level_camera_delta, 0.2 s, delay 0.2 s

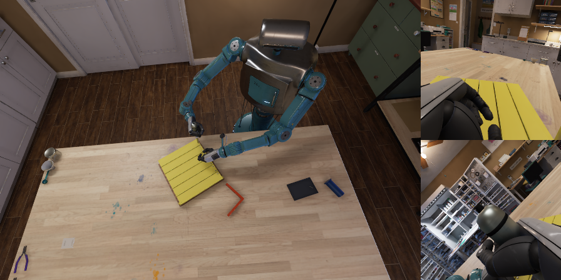R -80 930 513, 89 2 -46, -46 5 -89, 0, tips 35 64 102, 20 38 68, 5 37 67. L -115 1063 453, -60 64 48, 66 6 75, 3, tips 18 -34 106, 18 -60 108, 6 -43 74. Base. Camera 1157, -5 89 45, 100 6 0

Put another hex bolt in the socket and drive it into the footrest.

R499505500500500501500t499501500i501508490m501509490 L500500500500500500499t500500500i500501500m500500500
